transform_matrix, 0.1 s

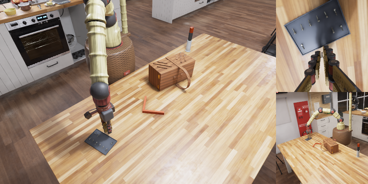R 556 -426 811, 0 0 -100, -99 16 0, 6. Base. Camera 1090 -685 1587, -55 49 -67, 68 73 -2
matrix: -0.162 -0.987 -0.002 0.556 -0.987 0.162 -0.003 -0.426 0.003 0.002 -1.000 0.811; gripper: 0.006
base: 0.000 0.000 0.000

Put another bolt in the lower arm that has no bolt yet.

matrix: -0.498 -0.867 -0.004 0.547 -0.867 0.498 -0.001 -0.375 0.003 0.004 -1.000 0.815
